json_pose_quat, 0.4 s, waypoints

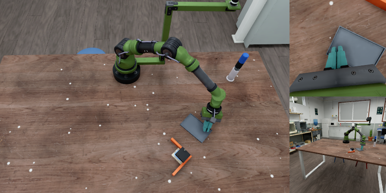R 395 421 26, 40 -8 -91, -18 -98 1, 6. Camera 773 56 1013, -51 4 -86, 4 100 2
{"arm": {"position": [0.395, 0.421, 0.026], "rotation": [0.024, 0.974, -0.089, 0.206], "gripper": 0.006}}

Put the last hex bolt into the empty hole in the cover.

{"arm": {"position": [0.393, 0.418, 0.024], "rotation": [0.066, 0.932, -0.288, 0.207], "gripper": 0.003}}
